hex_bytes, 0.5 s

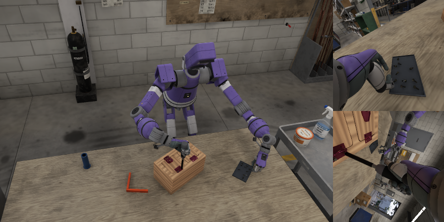R 160 1083 886, 52 35 -78, 81 9 58, 0, tips 65 96 78, 21 30 73, 6 27 61, -11 24 59. L 611 1350 1036, -27 96 4, 19 1 98, 7, tips 18 -31 106, 18 -63 108, 7 -44 74, -10 -40 66. Base. Camera 1386, 2 64 77, 100 -3 0

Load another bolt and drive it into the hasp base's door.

7E77FF7F6800800800FFF800800800800800800800800800800800800800800800800800800EC1800800800800800800800800800800800800800800800
